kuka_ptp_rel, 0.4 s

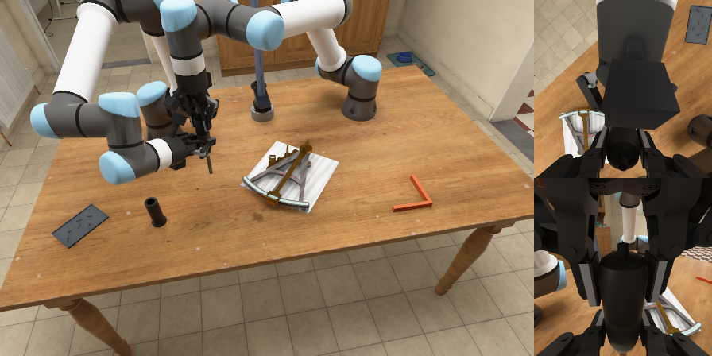R joints -11 17 92 43 58 13, 450 -234 1028, -66 66 -36, 70 71 1, 36. L joints 49 37 43 81 90 9, 448 -232 1093, 2 -1 -100, -64 -76 0, 37. Camera 1204 -166 1625, -69 10 -72, 17 98 -3

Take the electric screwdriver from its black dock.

R: GRIP(68.7)
L: PTP_REL {A1 0.00, A2 -0.04, A3 0.13, A4 0.09, A5 0.00, A6 0.00}
L: GRIP(26.9)
